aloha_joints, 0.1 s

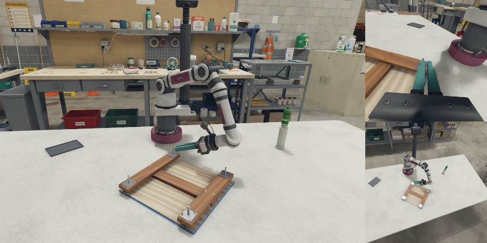R joints -32 64 89 -63 113 -50, 257 37 827, -46 -81 -37, -87 49 1, 6. Camera 1093 -66 1278, -92 13 -36, 13 99 2
[-0.562, 1.122, 1.548, -1.103, 1.975, -0.875, 0.08]

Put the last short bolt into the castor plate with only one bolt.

[-0.563, 1.137, 1.544, -1.089, 1.952, -0.857, 0.00]
